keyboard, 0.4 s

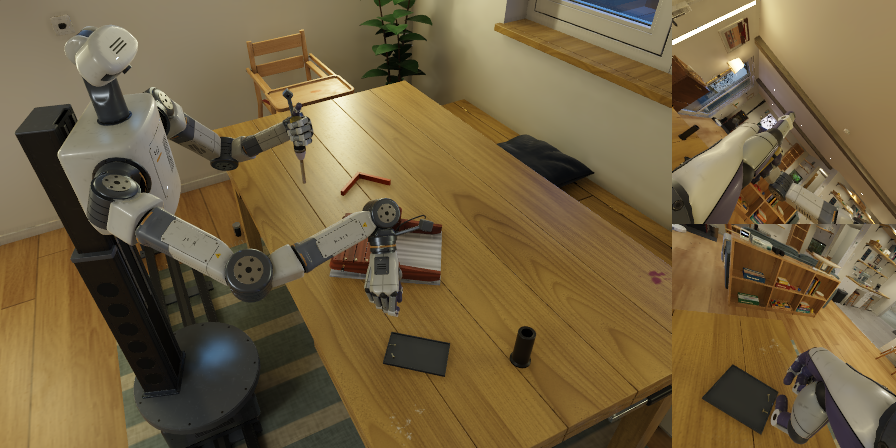R 80 894 783, 20 98 -5, -24 0 -97, 7, tips 18 31 106, 18 63 107, 6 43 74, -10 40 66, -21 39 59. L -189 647 1202, -51 -23 -83, -84 33 43, 0, tips 69 -93 80, 22 -49 86, 5 -41 80, -11 -41 78, -29 -44 74. Base. Camera 1037, -4 63 78, 100 7 0

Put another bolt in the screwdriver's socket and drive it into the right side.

B -10 35 -2.6
